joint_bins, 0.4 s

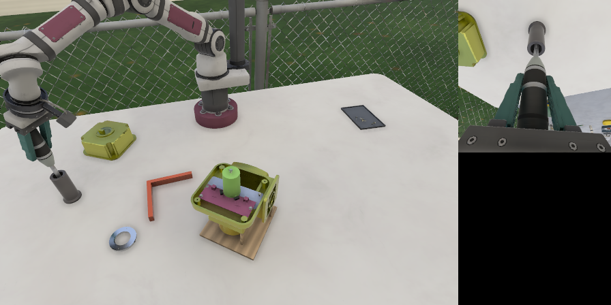R joints 48 50 58 -48 77 59, 299 -480 178, -21 -36 -91, 86 -50 0, 35. Camera 866 -125 561, -74 15 -65, 22 97 -4

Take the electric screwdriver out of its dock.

127 113 122 123 151 109 81
